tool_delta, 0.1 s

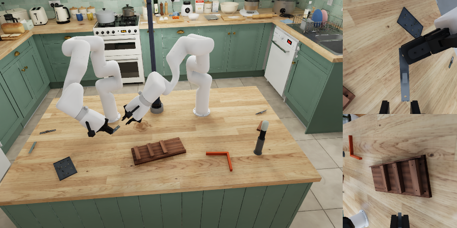R -358 798 947, 70 72 5, -71 70 -4, 3. L -258 764 993, -68 73 -4, -68 -61 40, 22. Camera 1028, -2 60 80, 100 3 0

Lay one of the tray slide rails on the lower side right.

R500500500500500500497 L507505524498501493500
